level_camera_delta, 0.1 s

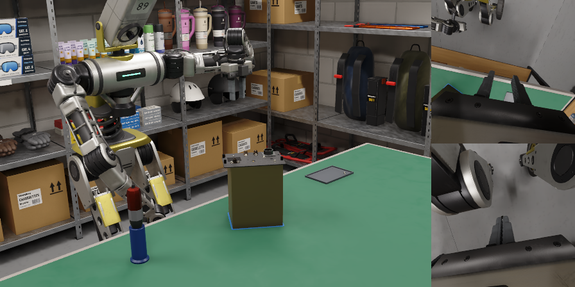R -269 959 1664, -17 97 19, 75 0 66, 2. L 64 388 1817, 0 100 0, 75 0 66, 37. Base. Camera 1420, -1 30 95, 100 4 0

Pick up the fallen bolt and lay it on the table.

R501494499500500500498 B500500500
